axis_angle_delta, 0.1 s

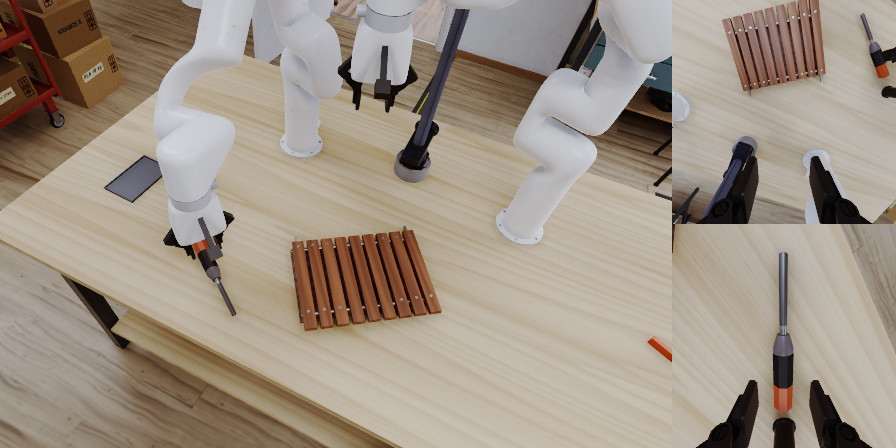R 550 -309 101, 0 0 -100, 83 -55 0, 52. L 261 -72 386, -1 -1 -100, 40 -92 0, 52. Camera 958 134 887, -59 -21 -78, -43 90 8

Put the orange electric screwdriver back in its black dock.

right position: -0.1 0.0 -1.1; rotation: -0.36 0.65 -0.67 0.1
left position: 0.0 0.0 0.0
